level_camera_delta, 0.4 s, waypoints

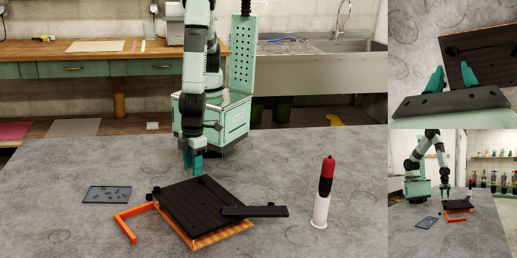R -4 604 1057, 0 100 1, 54 1 -84, 42. Camera 712, 0 40 92, 100 0 0

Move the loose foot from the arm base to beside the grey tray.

R507501506500438500503
